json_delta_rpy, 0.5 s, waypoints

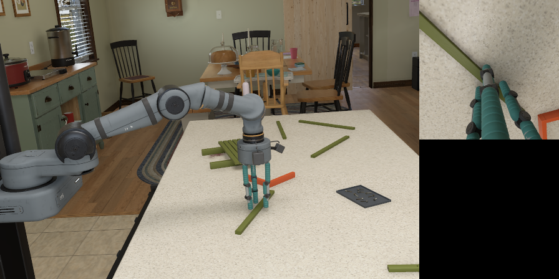R 701 145 22, 0 -1 -100, -94 34 0, 40. Base. Camera 711 -1275 631, -9 96 -27, 99 7 -8

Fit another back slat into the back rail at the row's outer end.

{"arm": {"position": {"x": 0.1, "y": 0.3, "z": 0.1}, "grip": 0.00}, "base": {"forward": 0.0, "left": 0.3, "turn_left": 0.0}}
